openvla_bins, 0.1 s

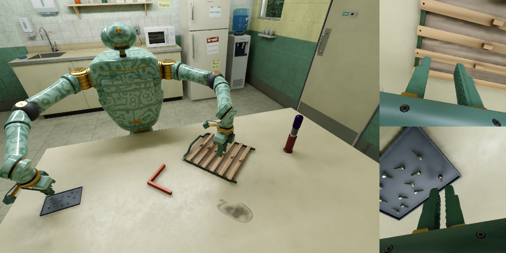R -607 285 786, -3 67 74, -99 -10 5, 9. L 152 118 857, 2 82 57, 56 -48 68, 34. Base. Camera 692, -3 -83 -55

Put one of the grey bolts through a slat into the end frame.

128 130 129 128 129 129 22 128 128 128 128 128 128 79 128 128 128
